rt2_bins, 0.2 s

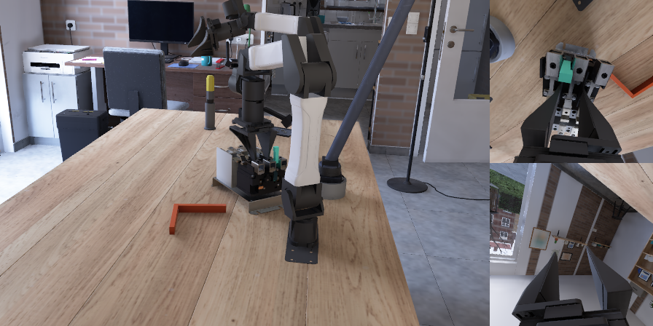R 493 -439 1085, 91 33 -26, -42 76 -50, 53. L 181 109 889, -1 -1 -100, 77 63 -2, 36. Camera 65 1336 1302, 12 -94 -33, -99 -14 3

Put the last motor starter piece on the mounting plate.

0 119 98 115 140 130 116 63 129 127 127 127 127 128 168
